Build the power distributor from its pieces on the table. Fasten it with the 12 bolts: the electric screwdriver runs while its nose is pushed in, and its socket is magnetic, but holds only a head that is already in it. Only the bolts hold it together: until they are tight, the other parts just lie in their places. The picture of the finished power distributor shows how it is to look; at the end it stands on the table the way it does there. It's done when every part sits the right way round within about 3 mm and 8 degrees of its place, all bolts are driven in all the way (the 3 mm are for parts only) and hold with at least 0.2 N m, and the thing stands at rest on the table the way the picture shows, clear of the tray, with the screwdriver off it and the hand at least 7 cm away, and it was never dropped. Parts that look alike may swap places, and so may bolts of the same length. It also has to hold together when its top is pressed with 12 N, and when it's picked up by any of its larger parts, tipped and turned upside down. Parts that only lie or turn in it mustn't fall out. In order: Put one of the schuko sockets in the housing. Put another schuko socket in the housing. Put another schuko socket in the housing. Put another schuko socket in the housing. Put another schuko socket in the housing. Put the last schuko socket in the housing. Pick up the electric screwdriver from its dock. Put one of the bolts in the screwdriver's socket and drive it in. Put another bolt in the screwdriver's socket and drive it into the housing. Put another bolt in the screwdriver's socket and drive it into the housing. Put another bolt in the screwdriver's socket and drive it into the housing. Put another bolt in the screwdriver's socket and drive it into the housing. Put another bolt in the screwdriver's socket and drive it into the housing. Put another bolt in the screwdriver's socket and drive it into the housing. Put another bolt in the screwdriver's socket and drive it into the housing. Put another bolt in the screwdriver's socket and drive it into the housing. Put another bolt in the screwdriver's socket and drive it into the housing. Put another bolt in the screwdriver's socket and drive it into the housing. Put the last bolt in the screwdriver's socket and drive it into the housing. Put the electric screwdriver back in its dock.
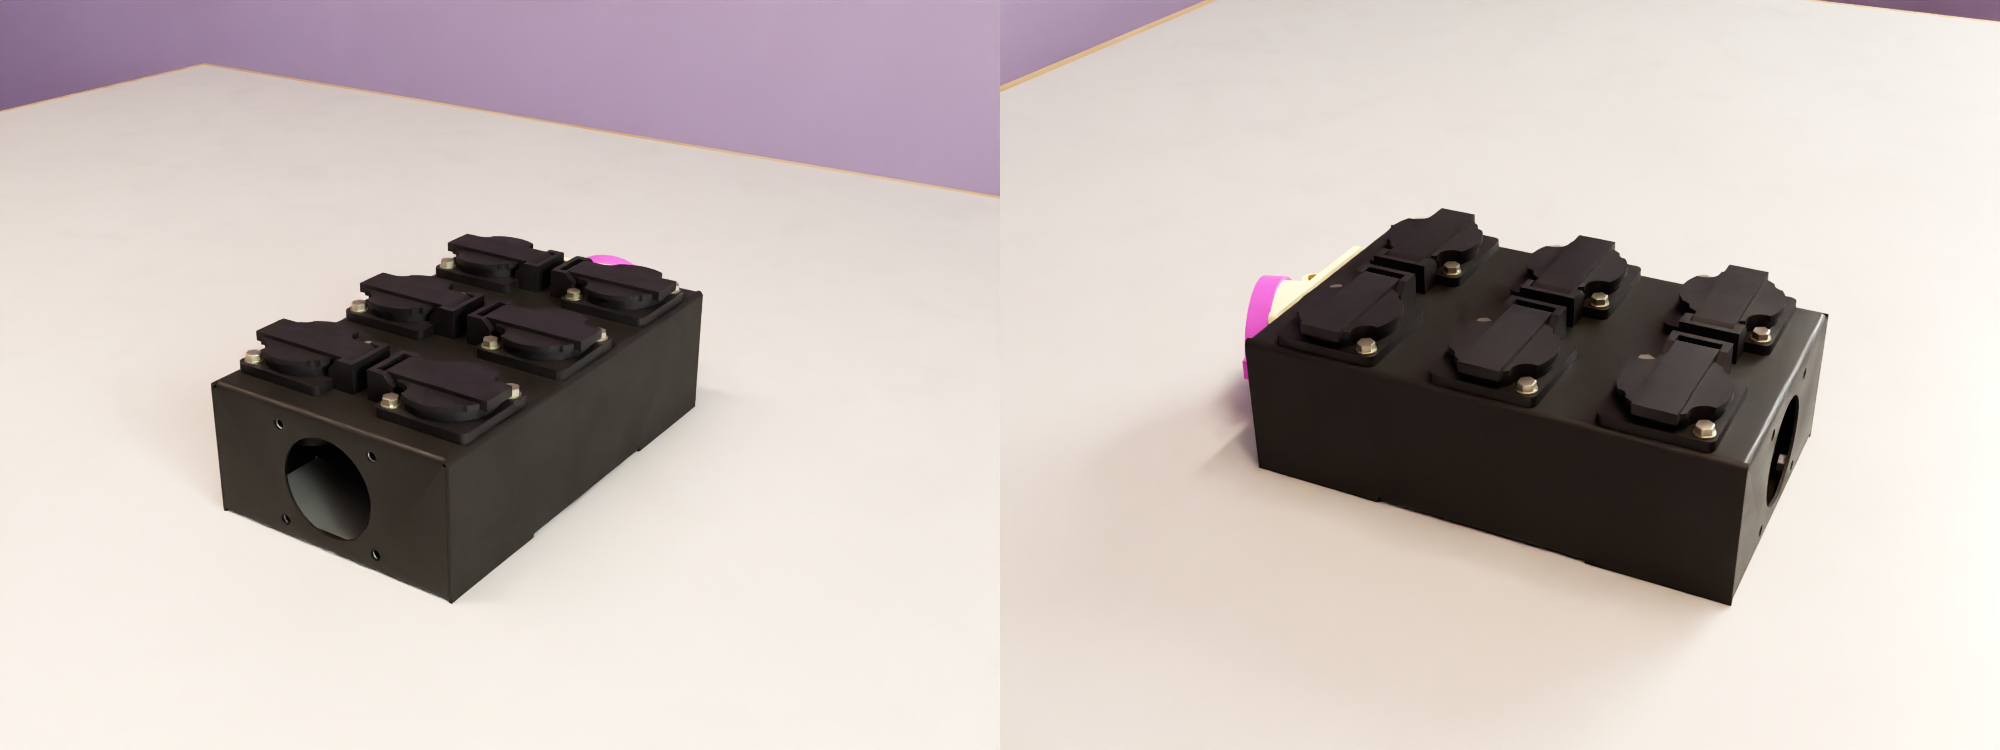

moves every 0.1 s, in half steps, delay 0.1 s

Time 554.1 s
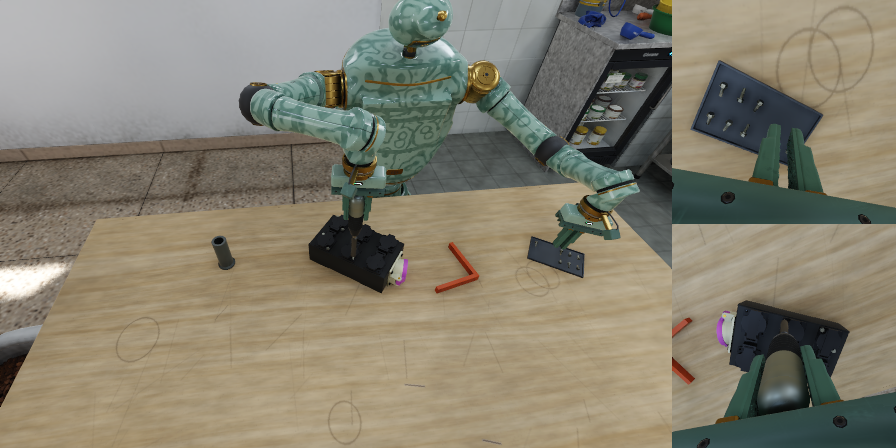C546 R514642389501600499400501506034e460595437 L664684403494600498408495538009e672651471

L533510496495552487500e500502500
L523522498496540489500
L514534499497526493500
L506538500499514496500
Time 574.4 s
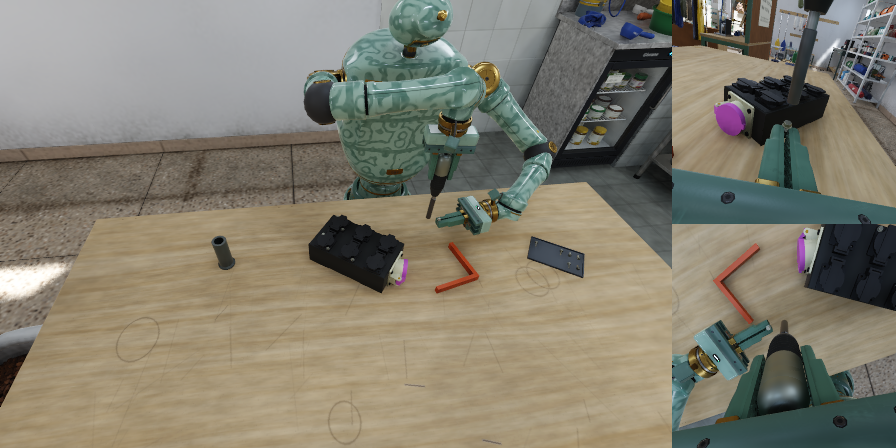C546 R567634416501600499400501506034e497590429 L573674416403507478479501598003e671664483

L466498496500500500500
L480498497
hold
hold
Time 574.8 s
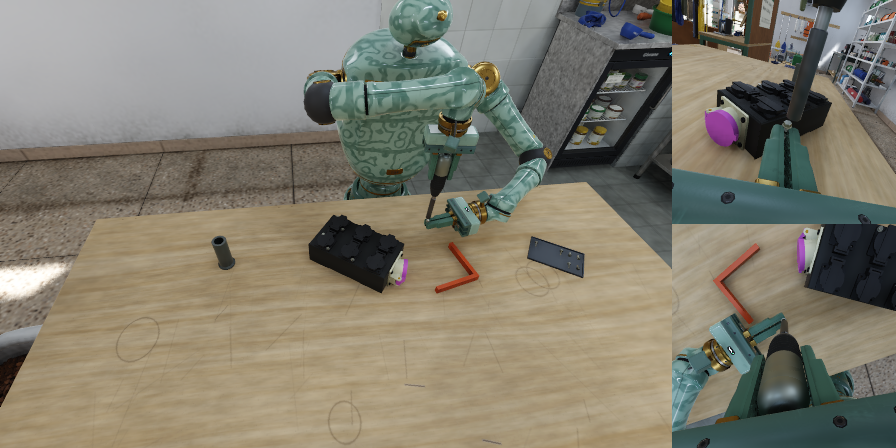C546 R567634416501600499400501506034e497590429 L567674415403507478478500598003e668665480

hold
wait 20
R498498501
R497500497
R498504494
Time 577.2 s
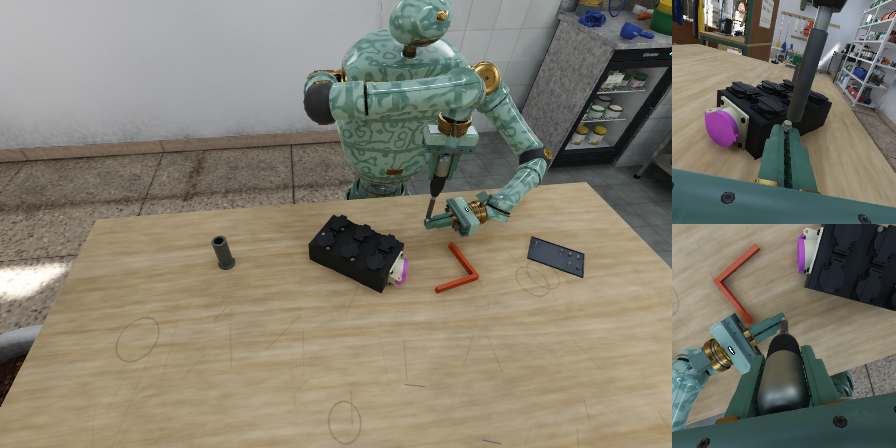C546 R567634415501600499400501506034e497590429 L567674415403507478478500598003e668665480

R499506496
R500508500
R499508503
R499510503
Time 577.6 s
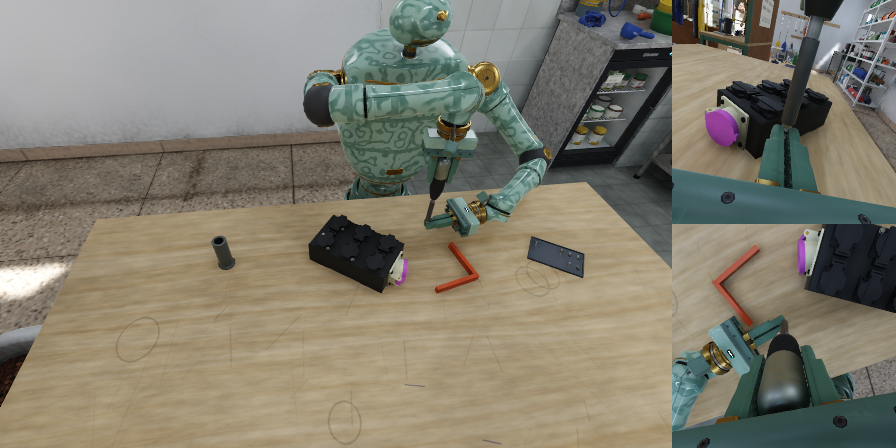C546 R566636415501600499400501506034e497592429 L567675415403508478478500598003e668665480

R498510501
hold
hold
R501504502
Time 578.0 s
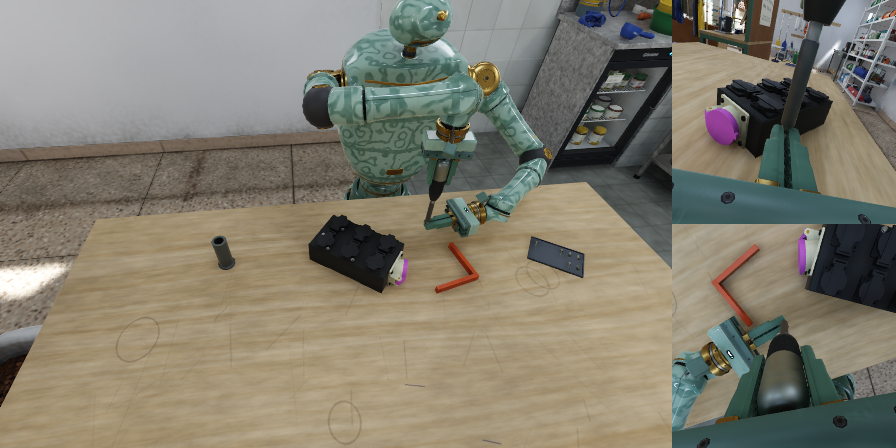C546 R566637415502600499400502506034e496592428 L567675415403508478478500598003e668664480

R501506502
hold
R498506501
hold
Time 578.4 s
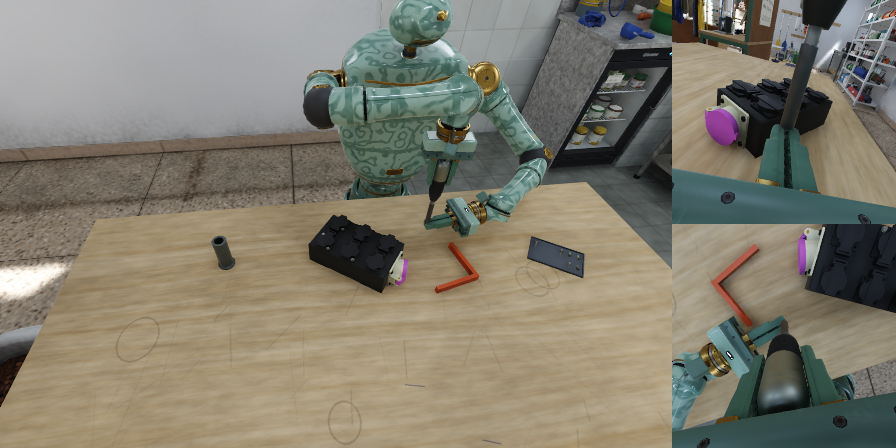C546 R566637415501600499400501506034e497592428 L567675415403508478478500598003e668664480

hold
R501506502
hold
hold
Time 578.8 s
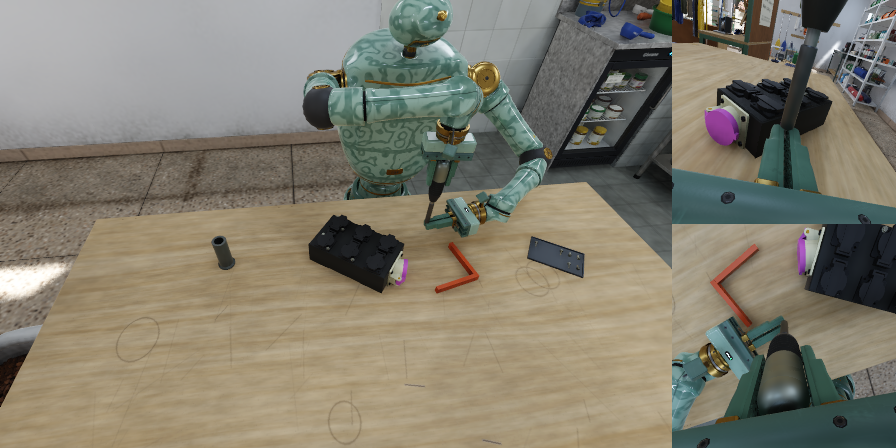C546 R566638415501600499400501506034e497593428 L568675415403508478478500598004e668664480

R501506502
R500506500500500500500
R501506502
hold
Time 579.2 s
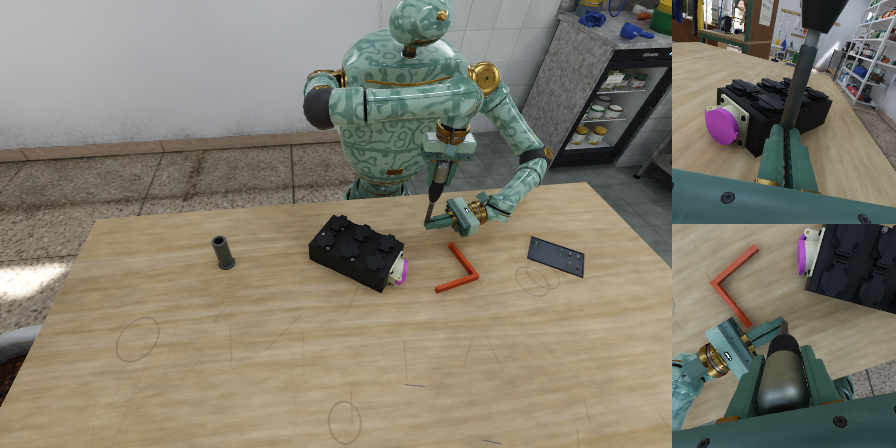C546 R566638415501600498400501506034e497593428 L568675415403508479478500598004e668664480

hold
hold
hold
hold
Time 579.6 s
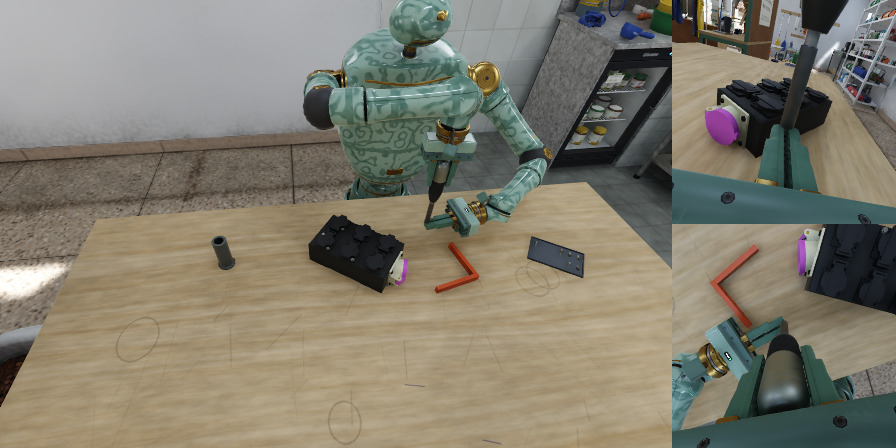C546 R566638415501600498400501506034e497593428 L568675415403508479478500598003e668664480

Re495472510
Le499504503
R499504503
L500498500501500502506
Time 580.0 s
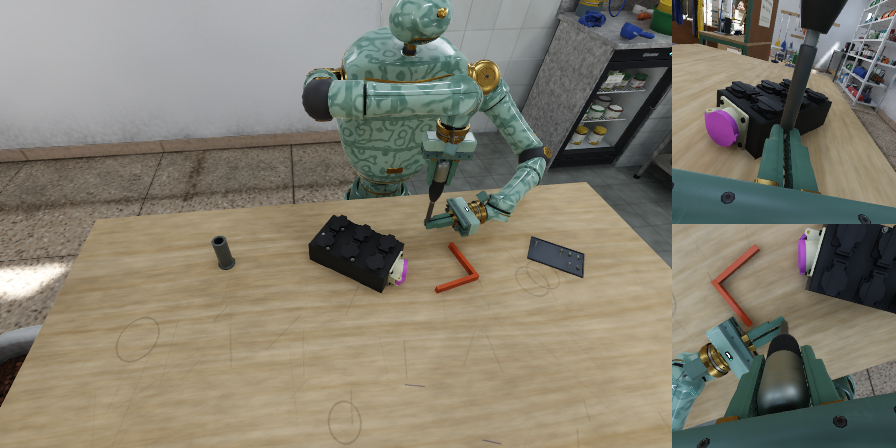C546 R566638415501600499400501506034e496590429 L567675416403508478478500598003e668665480

hold
hold
hold
hold
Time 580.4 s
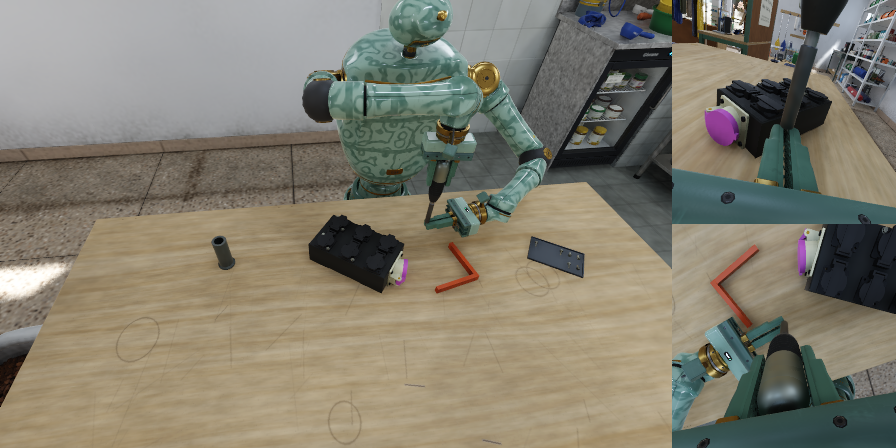C546 R566638415500600498400501506034e497589429 L568675415403508479479500598004e668665480

hold
hold
hold
hold
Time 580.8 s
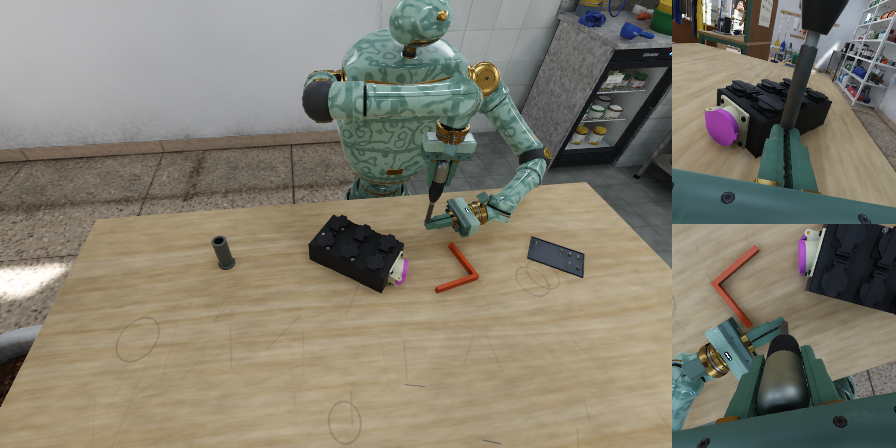C546 R566638414501600498400501506034e496589429 L568675415403508479479500598004e668665480

hold
hold
hold
hold
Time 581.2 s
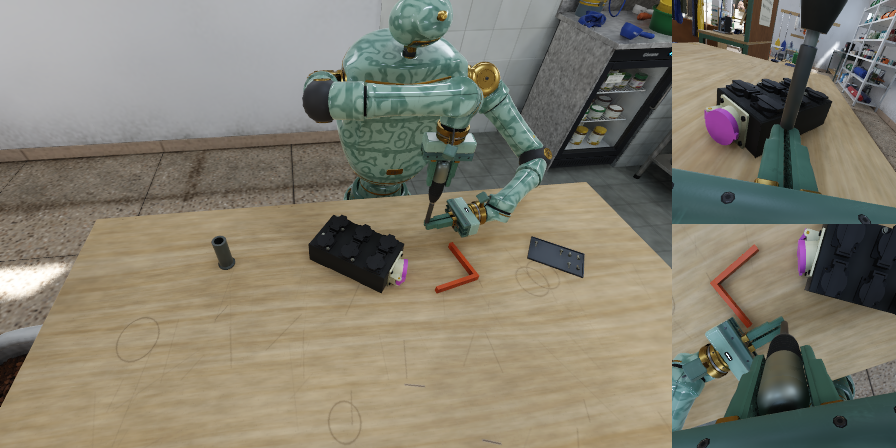C546 R566638414501600498400501506034e497589429 L568675415403508479479500598003e668665480

hold
hold
hold
hold
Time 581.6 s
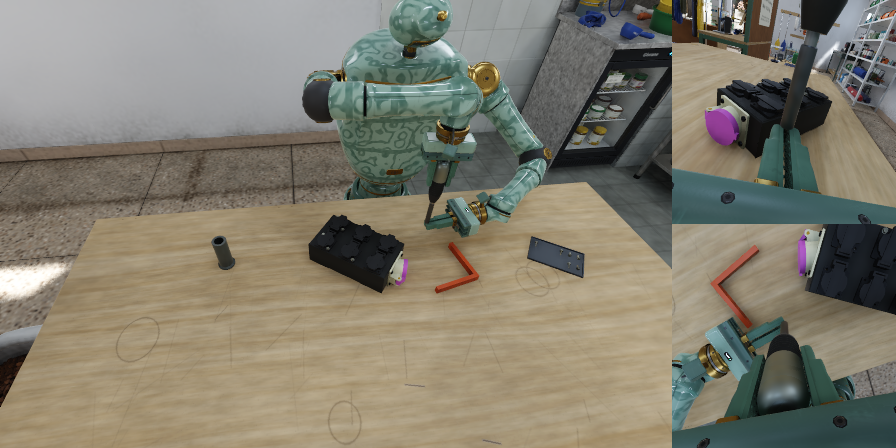C546 R566638414501600498400501506033e497589429 L568675415403508479479500598004e668665480

hold
hold
hold
hold
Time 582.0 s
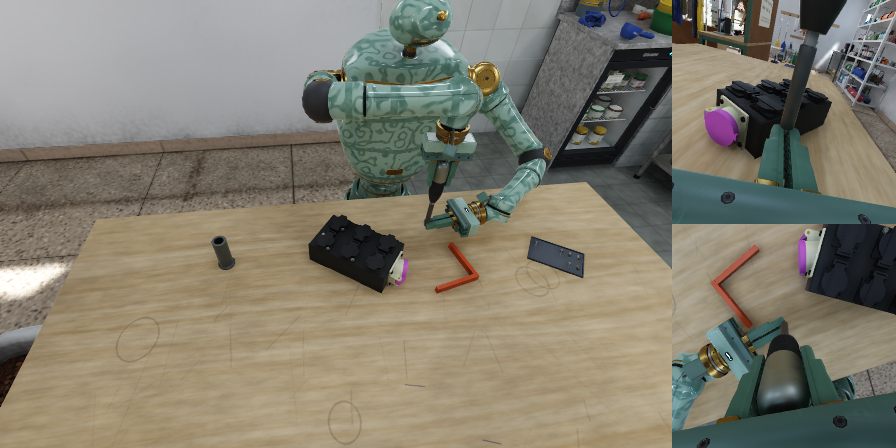C546 R567638414501600498400501506034e496590429 L567675415403508478478500598004e668665480

hold
hold
hold
R501508502
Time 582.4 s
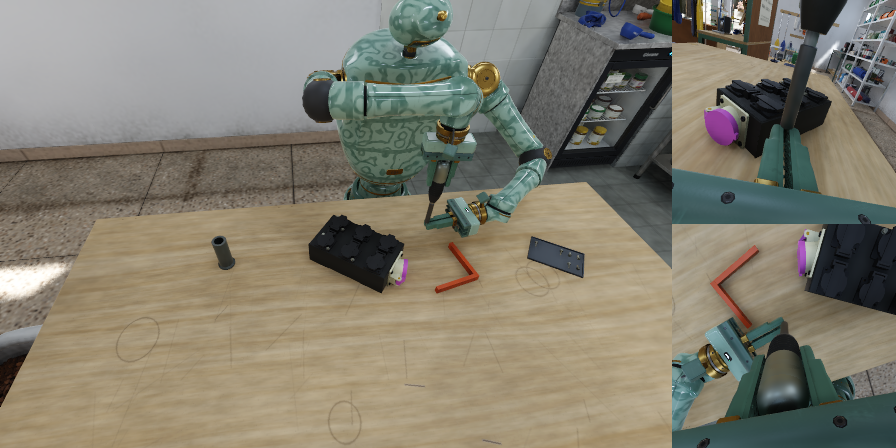C546 R566638414501600498400501506034e496589429 L568675415403508479479500598004e668665480

R499506503 L498496501500498500514
L499496503500498500512
hold
L501502502500500500500
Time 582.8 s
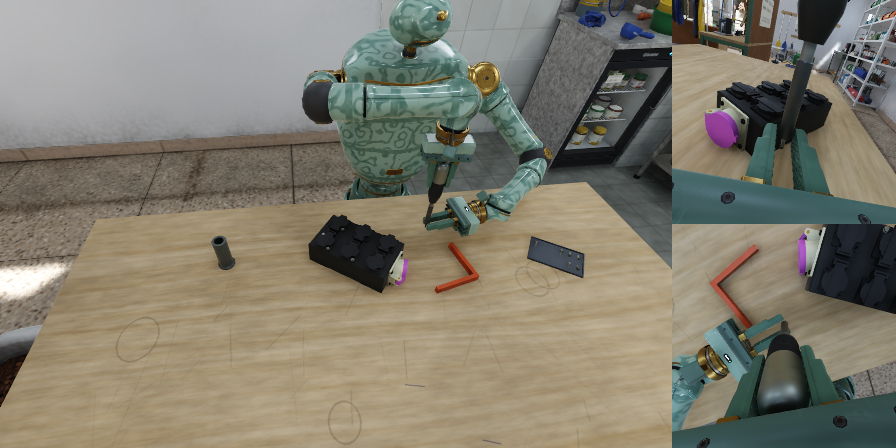C546 R566639414501600498400501506034e496590429 L567674415403508478478500598015e668664480

L510502503
L526502507
R496490501 L550504508501498497500
R487480499 L574506507505496491500
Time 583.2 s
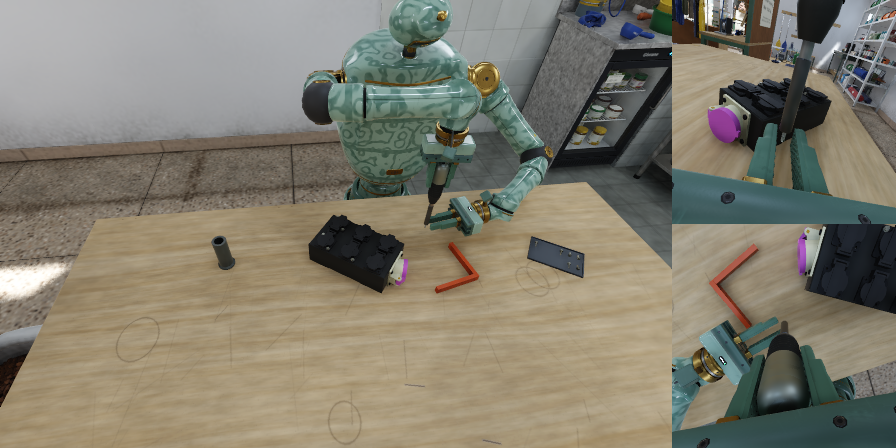C546 R566639414501600498400501506034e496590429 L573674416403508477477500597015e671663483

R464476495 L589508503510492483500
R437484488 L597510494517488472500
R419494485 L601514488522486463500
R412498483 L604514487525484460500
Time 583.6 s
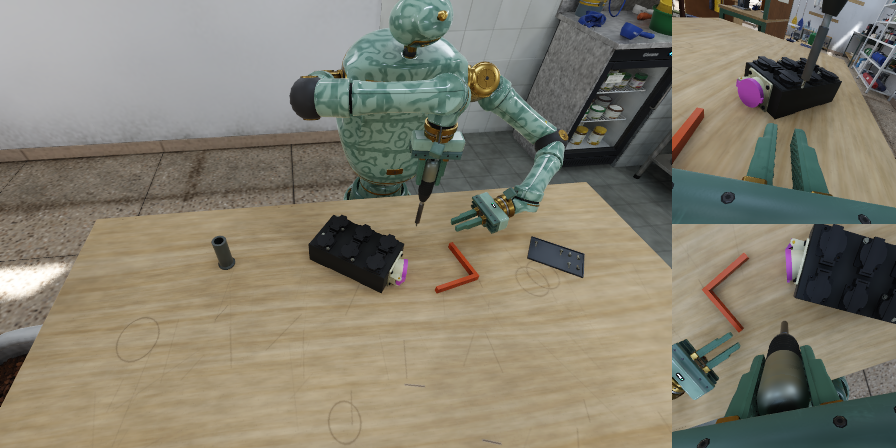C546 R554636412501600498400501506034e485588431 L593677415408529472469494595015e683650489

R412496483 L607514488525482460500
R414494483 L608514490523482461500
R414496483 L606514490523484461500
R412496483 L608512490525484460500
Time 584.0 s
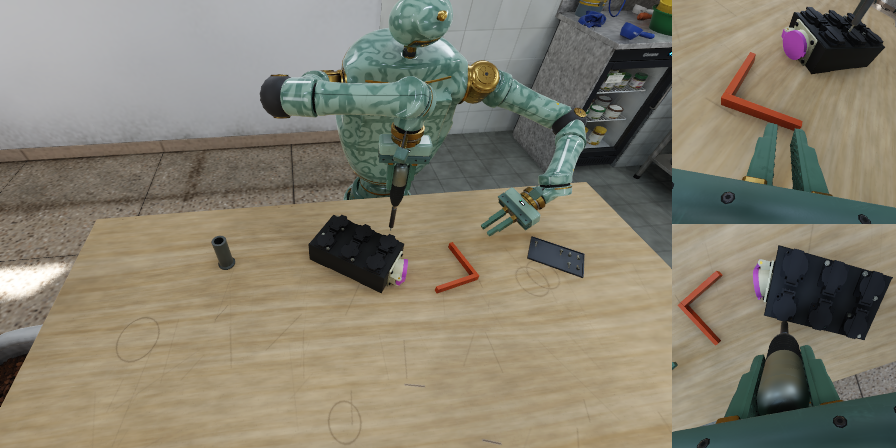C546 R534636407501600498400501506034e469589435 L619680413428562469453488587015e689636492

R412496483 L608510490524482458500
R412496485 L610510489524482458500
R424498487 L600510491521484461500
R442500490 L584508495520488469500
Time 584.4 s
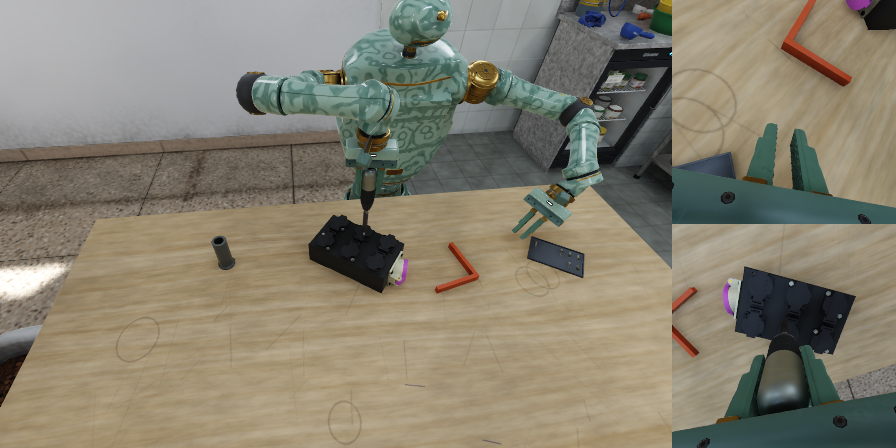C546 R518636404501600498400501506034e456590441 L639681411449582473440489579015e691629491

R458500493 L571506495517490472500e498480484
R470504495 L567506495516490474500e498454477
R481510497 L565504496516490474500e496432474
R489514500 L569502496515490473500e491424471
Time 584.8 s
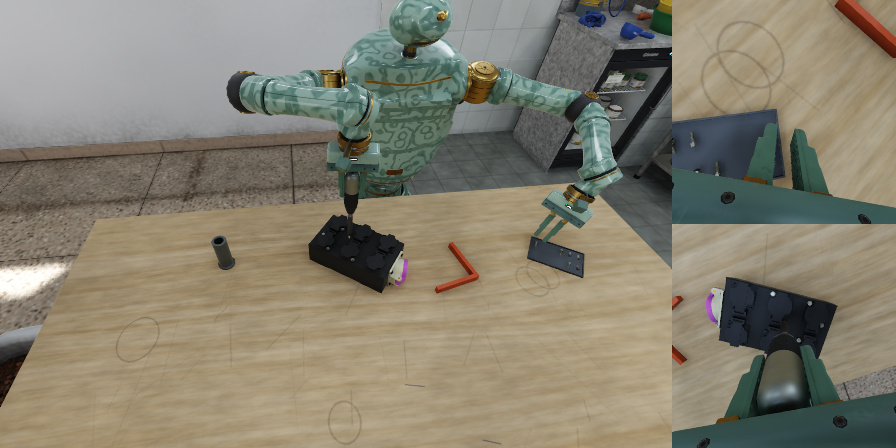C546 R511638403501600498400501506034e452592444 L654683410467592480432491573015e690621487

R494516500 L574504497517488472500e485426467
R496514500 L587506498519486467500e477426458
R498514501 L594510497519486467500e471438453
R500506500 L578516495517488472500
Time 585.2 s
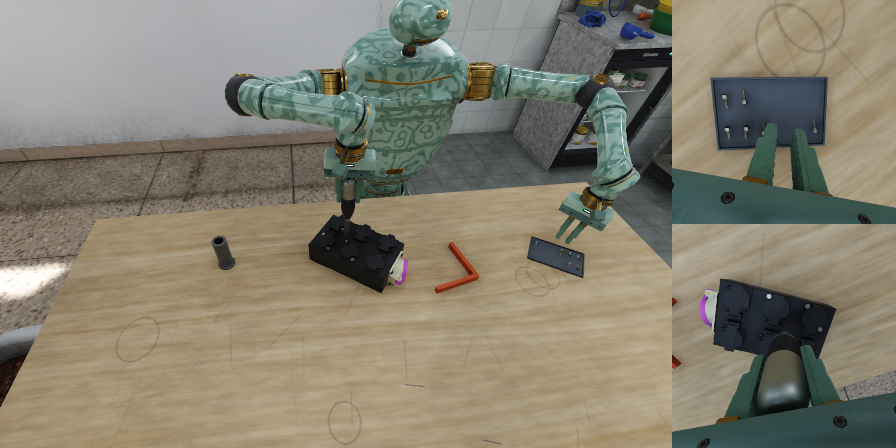C546 R510642402501600498400501506034e451593444 L671684409490599491424498565015e686606480

L553526498512492480500e480490465
Re500502500 L529540502507496486500
L513540499503500492496
R501494502 L502532499
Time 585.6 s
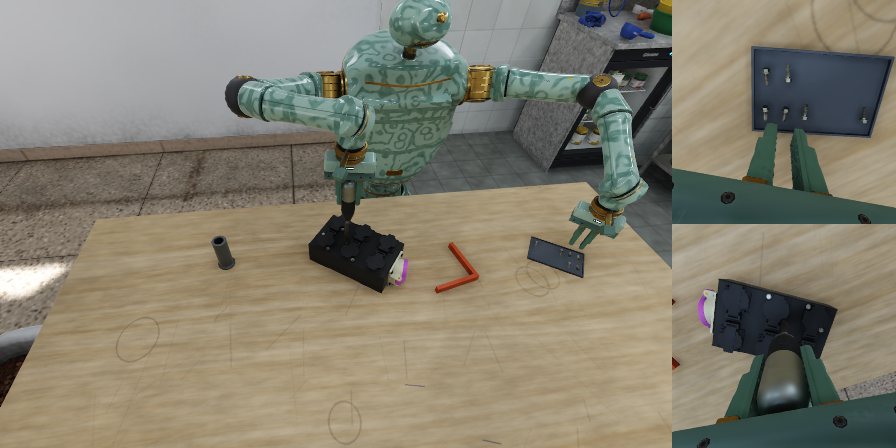C546 R510642402501600498400501506034e451593444 L679691408500600497422502562011e683606474

L499526503e500522496
L498516501
L501506502
hold
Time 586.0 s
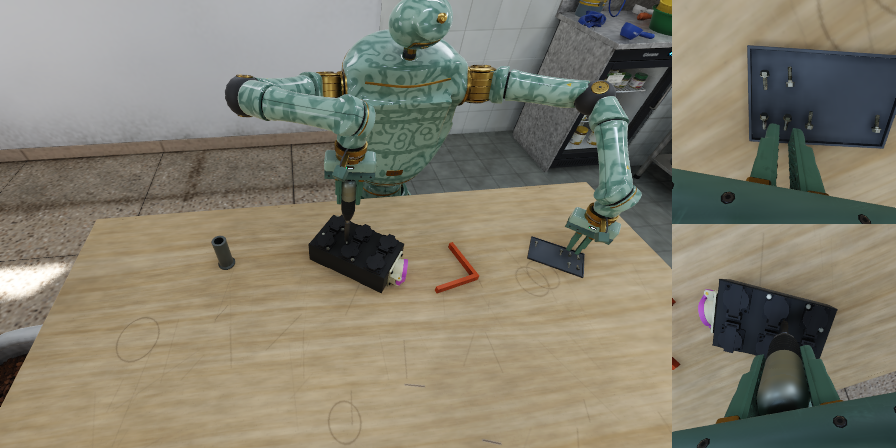C546 R510642402501600498400501506034e451593444 L679695408501600497422502562011e683609473

L499498503500498500503
hold
L500500500500500500500
L500498500500500500495
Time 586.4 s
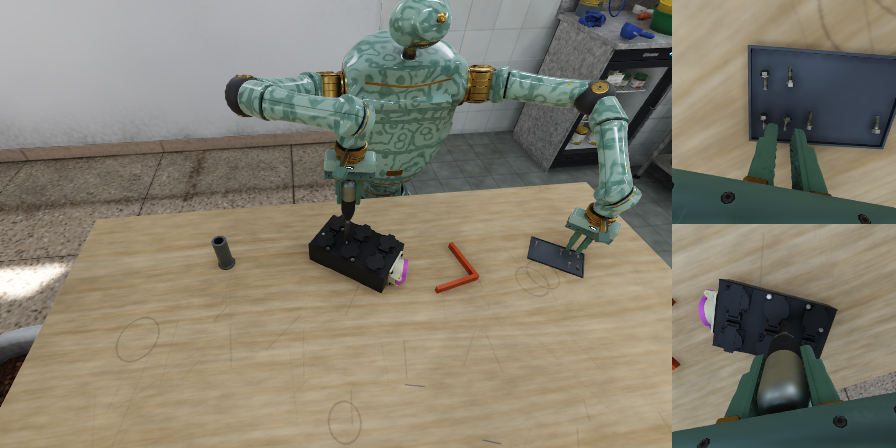C546 R510642402501600498400501506034e451593444 L679695408501600497422502562014e683609473

hold
hold
hold
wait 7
L499502503498496501500
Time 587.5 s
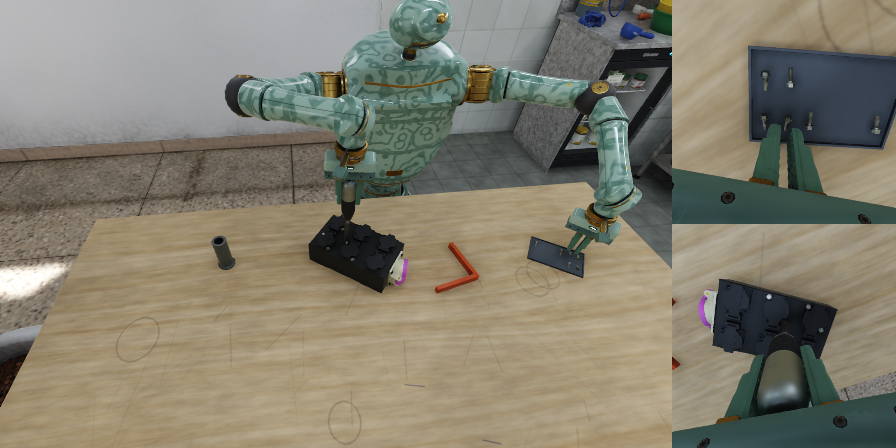C546 R510642403501600498400501506034e451593444 L679695408501600497421502562009e683609473

L496504501498492501500
L496508501498492501500
L498510501
L501514502
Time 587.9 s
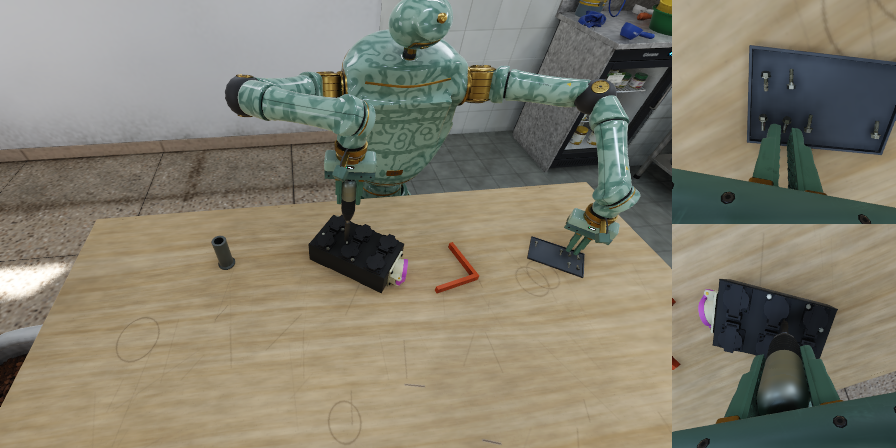C546 R510642403501600498400501506034e451593444 L678696408500600496419502558009e682608472

L501514502
L501512502
L501512502
L501510502
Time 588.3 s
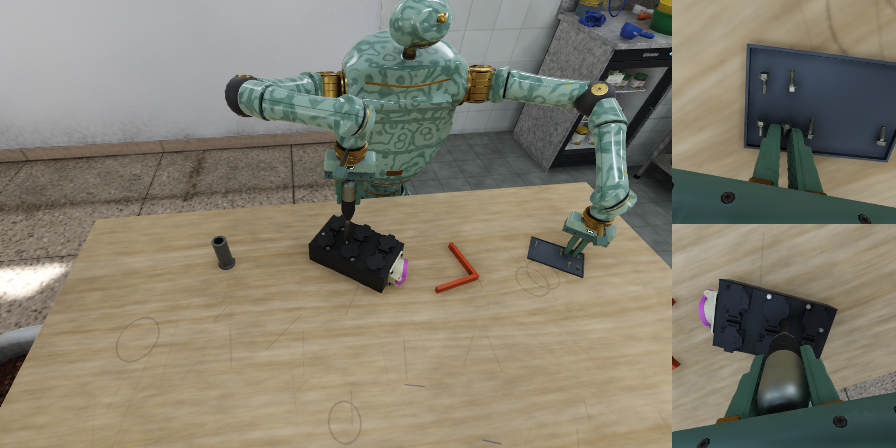C546 R510642403501600498400501506034e451593444 L679698408500600496419503558009e682610472

L501508502
hold
hold
hold
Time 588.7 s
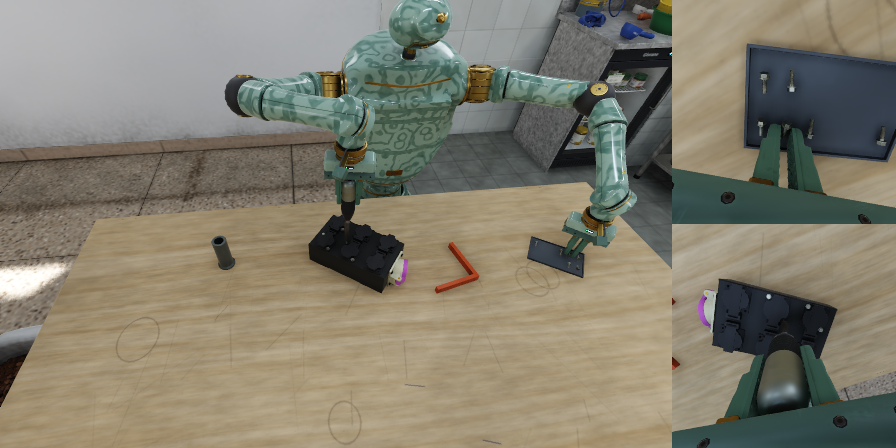C546 R510642403501600498400501506034e451593444 L679698408500600496419503558009e682610472

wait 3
L501508502500500500497
hold
hold
L503508501500500500497
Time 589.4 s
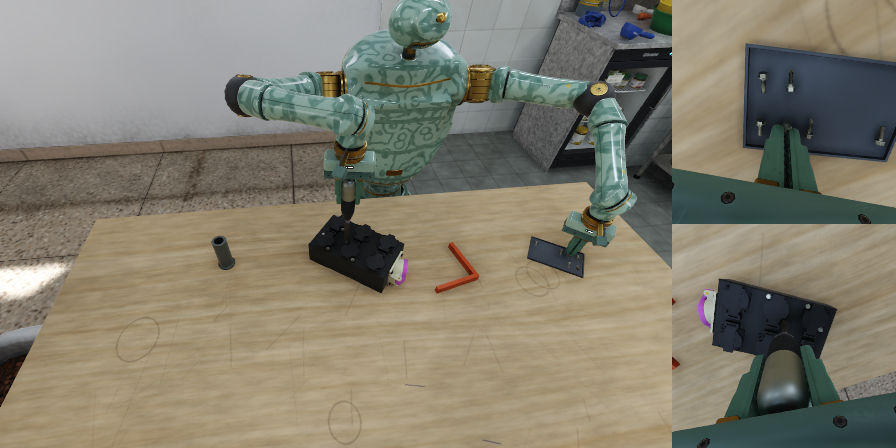C546 R510642403501600498400501506034e451593444 L678698408500600496419502558003e682609472

hold
hold
L502508499500500500506
hold
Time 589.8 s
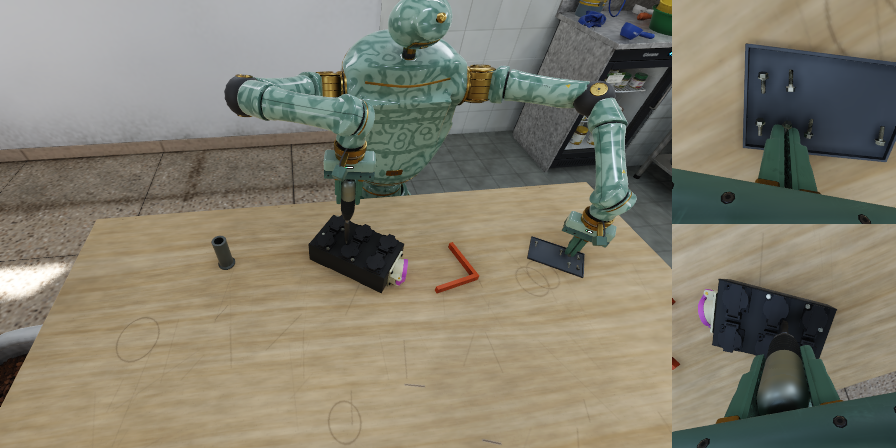C546 R510642403501600498400501506034e451593444 L678698408500600497419502558003e682610471

hold
hold
hold
hold
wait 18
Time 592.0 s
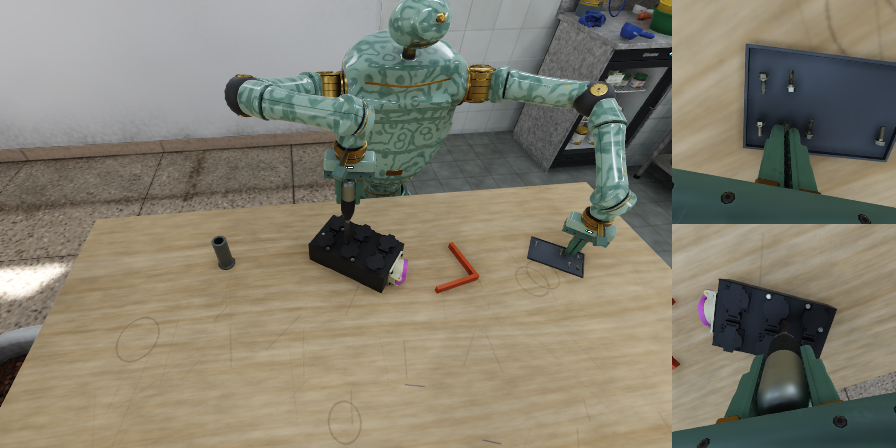C546 R510642403501600498400501506034e451593444 L678698408500600497419502558003e682610471

hold
hold
hold
hold
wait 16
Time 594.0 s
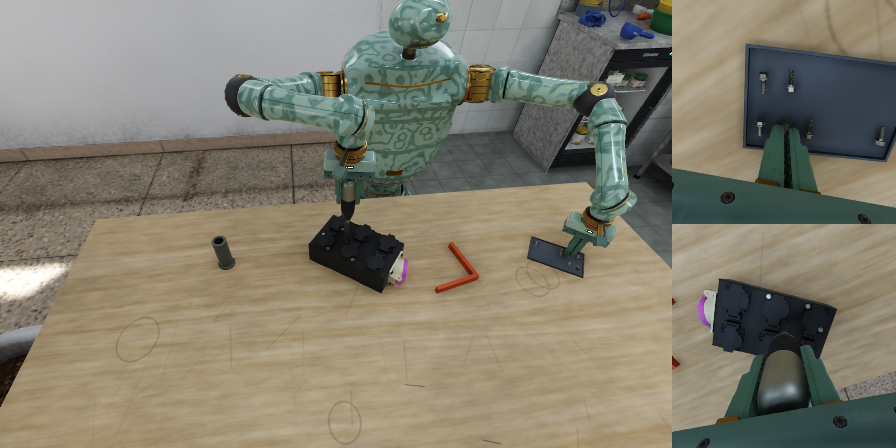C546 R510642403501600498400501506034e451593444 L678698408500600497419502558003e682610471

hold
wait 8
R502498499
R503502497
R505506496
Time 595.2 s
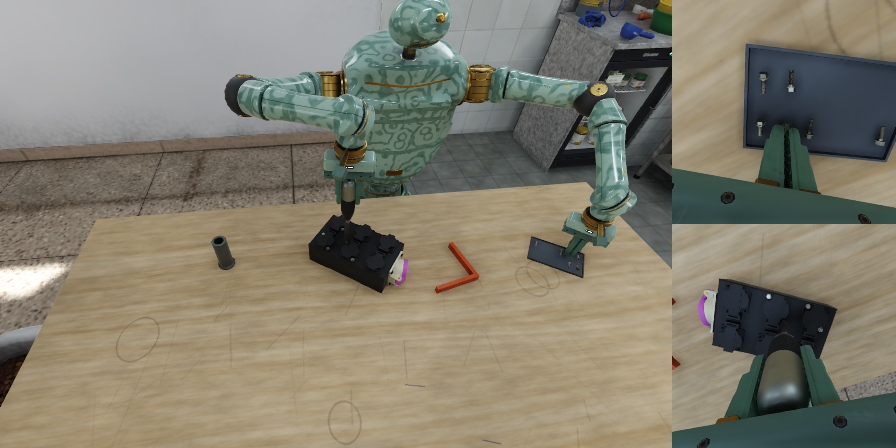C546 R510642403501600498400501506034e451594444 L678698408500600497419502558003e682610471

R503508497
R502508499
R500510500
R500510500
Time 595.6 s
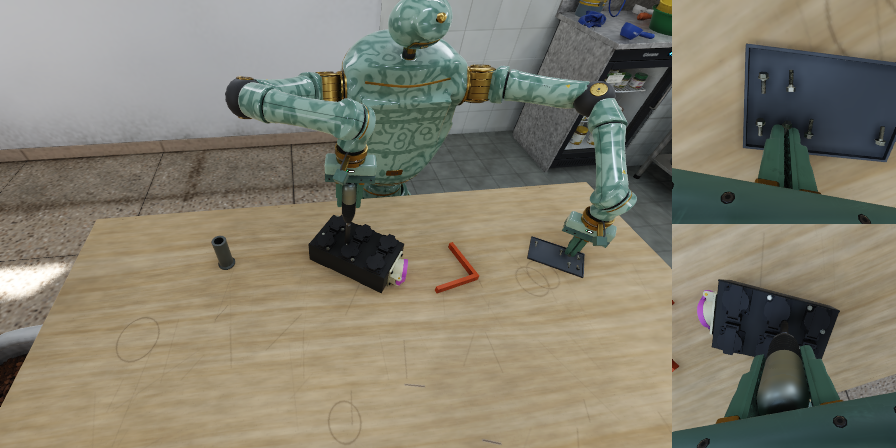C546 R510645402501600498400501506034e451595443 L678698408500600497419502558003e682610471

R502510499
R502510499
R502512499
R500510500
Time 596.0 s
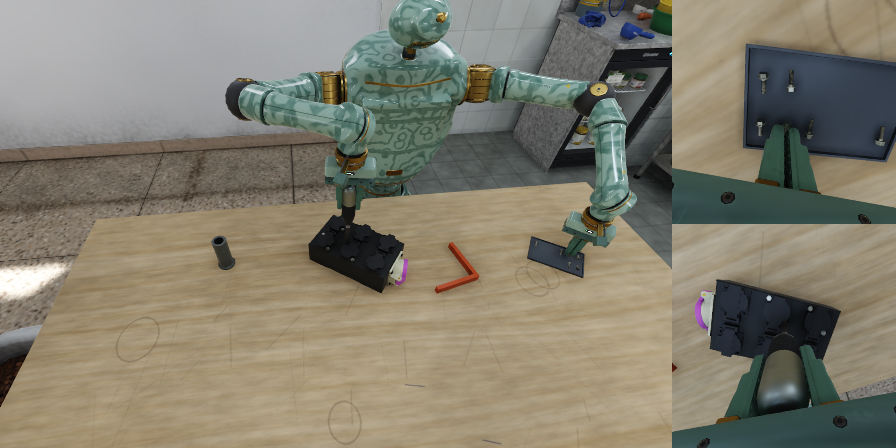C546 R511646402501600498400501506034e451596443 L678698408500600497419502558003e682610471

hold
R502508499
hold
R502508499
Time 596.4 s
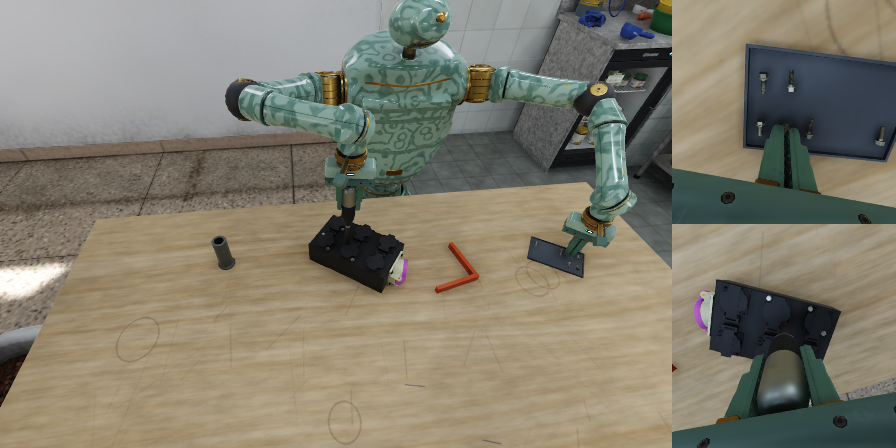C546 R511646402500600498400501506034e451596443 L678698408500600497419502558003e682610471

R500508500
R500510500
hold
hold
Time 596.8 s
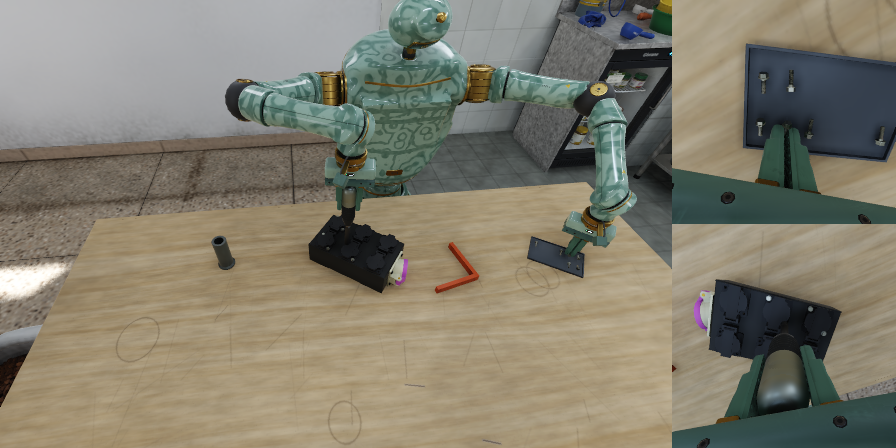C546 R510647402501600498400501506034e450596443 L678698408500600497419502558003e682610471

hold
hold
R502508499
R502510499
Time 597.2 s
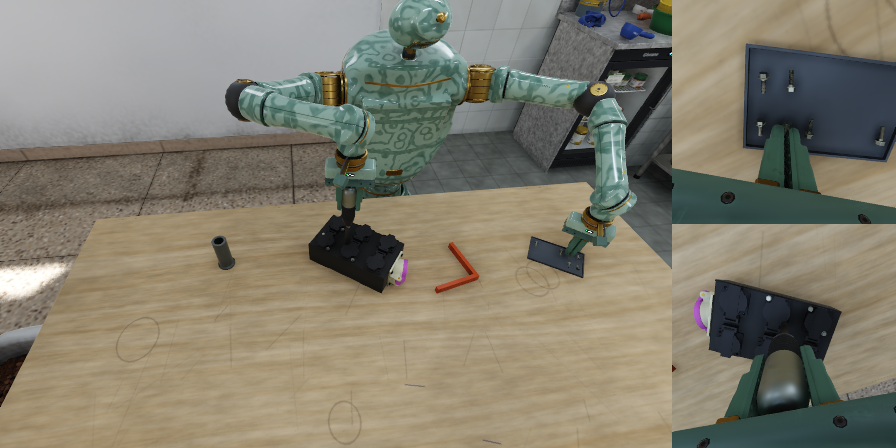C546 R511647402501600498400501506034e451596443 L678698408500600497419502558003e682610471

hold
hold
hold
hold
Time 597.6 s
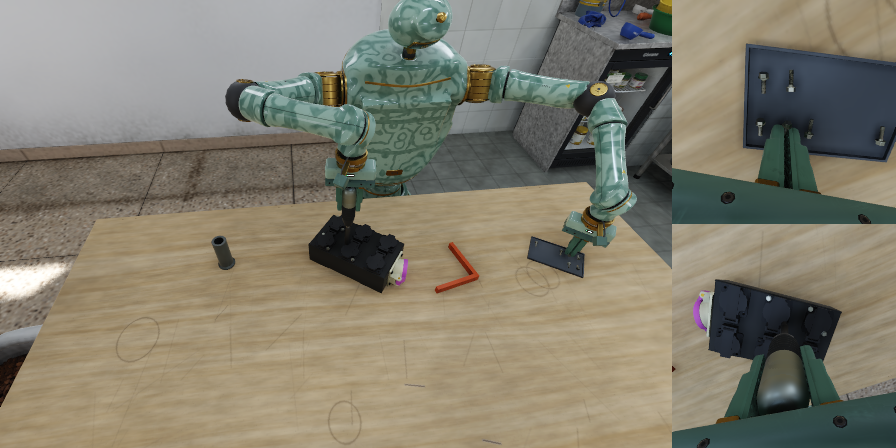C546 R511647402501600498400501506034e451596443 L678698408500600497419502558003e682610471

R500510500
hold
hold
hold
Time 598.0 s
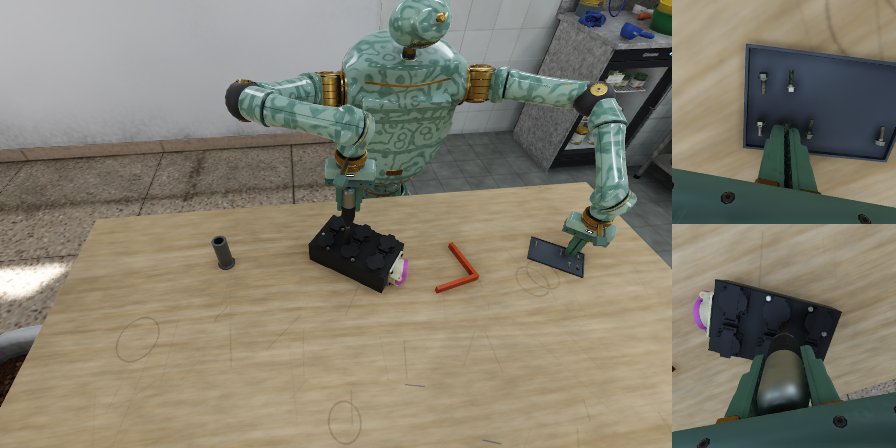C546 R510647402501600498400501506034e450596443 L678698408500600497419502558003e682610471

hold
hold
R502510499
hold
